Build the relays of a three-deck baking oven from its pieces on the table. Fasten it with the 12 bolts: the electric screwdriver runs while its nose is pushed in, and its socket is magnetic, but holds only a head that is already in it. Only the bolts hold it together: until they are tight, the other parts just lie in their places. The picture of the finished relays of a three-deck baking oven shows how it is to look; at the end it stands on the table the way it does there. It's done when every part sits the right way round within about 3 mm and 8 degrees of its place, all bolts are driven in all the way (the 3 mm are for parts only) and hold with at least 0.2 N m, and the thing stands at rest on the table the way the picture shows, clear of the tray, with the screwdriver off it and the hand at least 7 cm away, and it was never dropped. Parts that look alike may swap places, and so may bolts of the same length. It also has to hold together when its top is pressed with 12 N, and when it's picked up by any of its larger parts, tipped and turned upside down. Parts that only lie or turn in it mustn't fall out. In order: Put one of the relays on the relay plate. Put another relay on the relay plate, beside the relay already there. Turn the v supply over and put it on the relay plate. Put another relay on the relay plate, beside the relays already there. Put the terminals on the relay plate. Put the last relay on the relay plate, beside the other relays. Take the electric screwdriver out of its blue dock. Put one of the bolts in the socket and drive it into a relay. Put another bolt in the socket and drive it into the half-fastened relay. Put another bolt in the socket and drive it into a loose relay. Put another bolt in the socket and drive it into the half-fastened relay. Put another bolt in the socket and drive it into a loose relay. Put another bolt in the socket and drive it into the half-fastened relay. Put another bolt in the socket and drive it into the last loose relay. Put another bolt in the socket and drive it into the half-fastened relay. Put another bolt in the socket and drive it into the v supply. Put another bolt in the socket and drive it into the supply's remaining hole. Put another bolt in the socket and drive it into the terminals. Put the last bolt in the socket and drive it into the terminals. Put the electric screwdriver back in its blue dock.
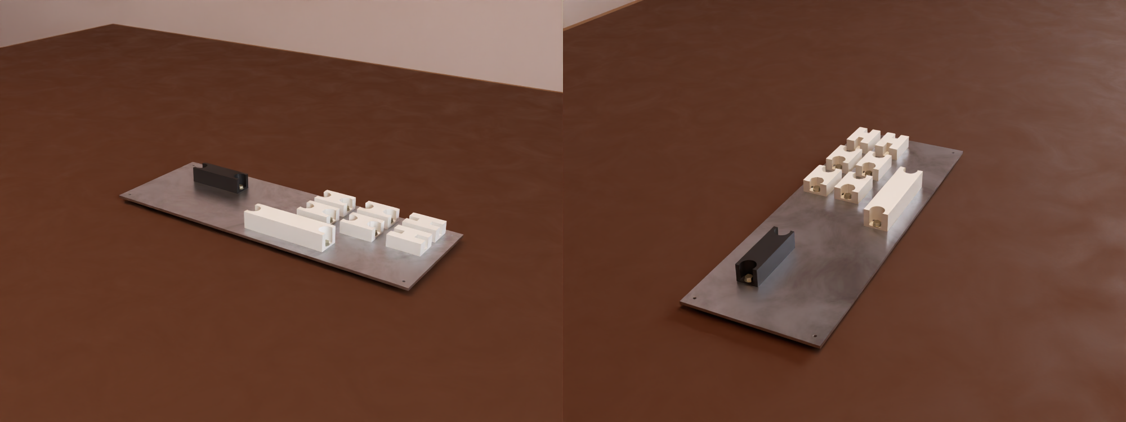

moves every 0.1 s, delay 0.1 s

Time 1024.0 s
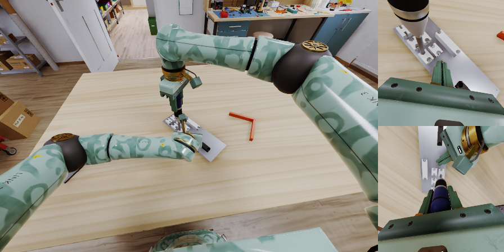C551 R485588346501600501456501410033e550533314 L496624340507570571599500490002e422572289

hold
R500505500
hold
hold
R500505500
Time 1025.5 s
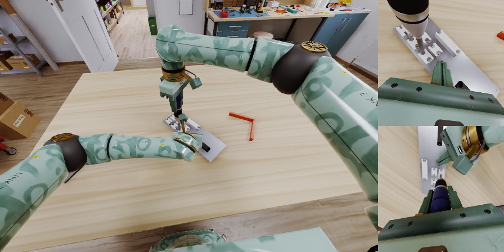C551 R485588346501600501456501410033e550533314 L496624340507570571599500490002e422572289

hold
hold
hold
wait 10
R500502500
R500500500
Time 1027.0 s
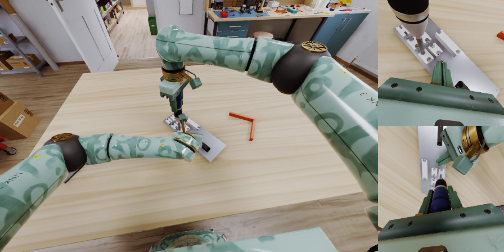C551 R485588346501600501456501410033e550533314 L496624340507570571599500490002e422572289

R500498500
R500495500
R500492499
R500486499
R500483500
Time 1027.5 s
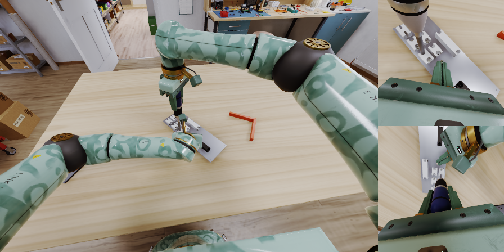C551 R485585345501600501456501410033e550531314 L496624339507570571599500490002e422572288

R500486501
R500491500
R500494499 L499499499
R499495497 L499496499501501500500
R497490493 L496489498504502500500
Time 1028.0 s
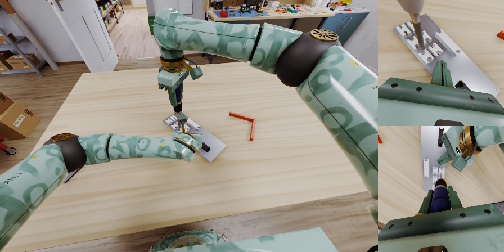C551 R485581345501600501456501410033e550528313 L496624339507571571599500490002e422572288

R494484489 L493483496509504499500
R491478484 L486481495516507497500
R490474480 L480481493521509496500e463497489
R491475481 L476482491524511494500
R493478484 L476485489526512493500
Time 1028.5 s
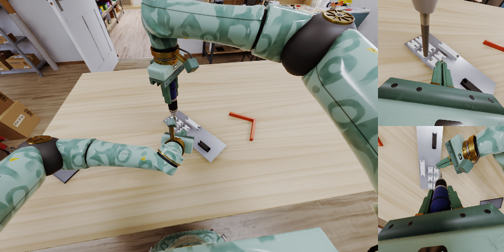C551 R480570337501600501456501410033e548520312 L488614336521546586597500476002e406571284

R496485490 L480490489522510493500
R499492495 L485492490516508495500
R501497498 L492495493509505497500
R501498499 L496498496
hold
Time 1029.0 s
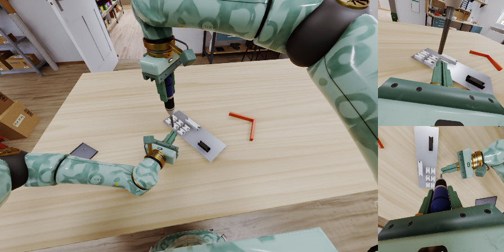C551 R479566335501600501456501410033e548517311 L481611332535521591594500465002e395571277

L499500499501500500500
hold
hold
hold
L501499499
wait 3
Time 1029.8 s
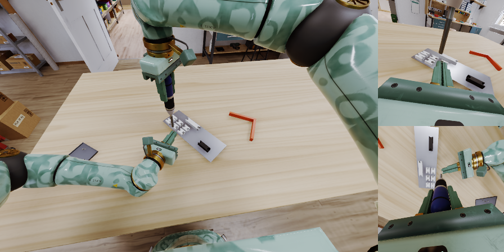C551 R480566335501600501456501410033e548517311 L481611332535520592594500465002e395571276

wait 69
R501499499500499500500
R501500497500497500500
R502501495500494501500
R503502494500492501500
R502503494500491500500
R501503496500492499500
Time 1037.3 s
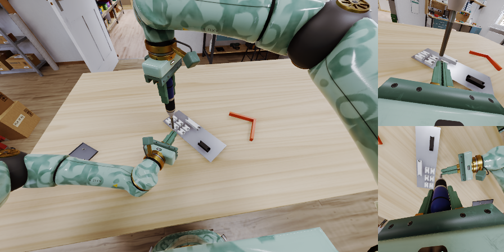C551 R480567333500600501463501407033e550518312 L481611332535520592594500465002e395571276

R501502497500495500500
R501501498500497500500
R501500499
hold
R500500499500503500500
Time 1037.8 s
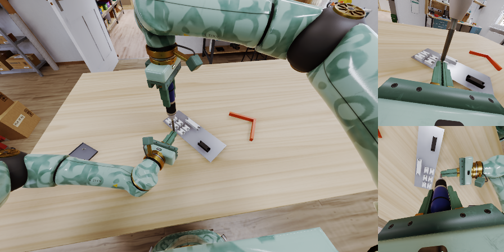C551 R481569332500600501472501404033e550520312 L481611332535520592594500465002e395571276

R501500499500507500500
R501499500500511500500 L500498500
R500499500500514500500
R500499499500517500500
R500499498500518500500 L500498499
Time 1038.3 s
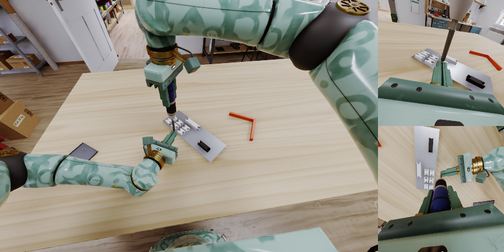C551 R481569332500600500455501411033e551518312 L481611332535521591594500465002e395571276

R500499499500518500500
R500500499500516500500
R500500499500512500500
R500500499500508500500
R500500499500504500500
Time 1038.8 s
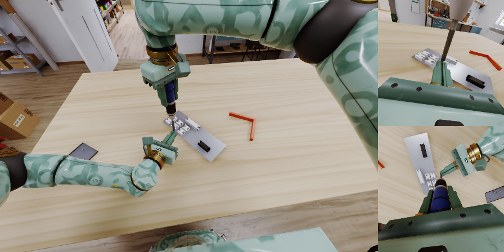C551 R481569332500600500432500427033e550515311 L481611332535521591594500465002e395571276

R500499500
hold
hold
hold
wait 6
R500500499501503500500
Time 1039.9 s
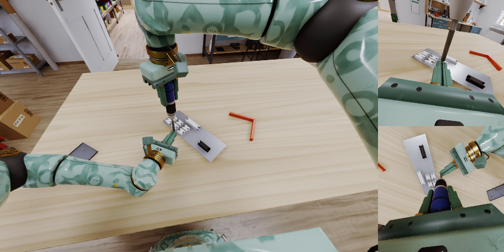C551 R481569332500600500430500428033e550515311 L481611332535521592594500465002e395571276

R501500500501506500500
R500500500500510500500
R500500500500515500500
R499500499501520500500
R500499498501523500500
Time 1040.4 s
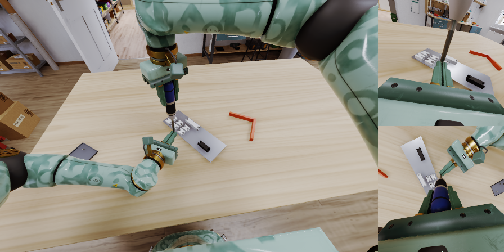C551 R481569332500600500420500440033e550514311 L481611332535521591594500465002e395571276

R501499499501525500500
R502499500500526500500
R501499500500525500500
R500499500500525499500
R499499499501525499500
